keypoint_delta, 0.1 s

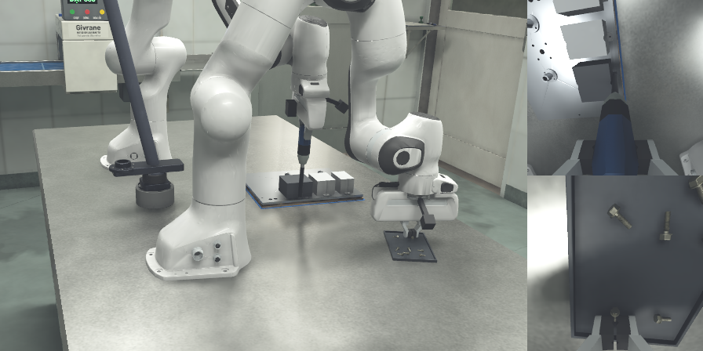R 368 576 1312, 0 100 0, -100 0 -9, 2. L 120 389 1505, -1 100 6, 18 6 -98, 30. Camera 591, 1 32 95, 100 -3 0

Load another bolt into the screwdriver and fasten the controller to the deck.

R500492500495500499504500501 L499504501495498529506501469
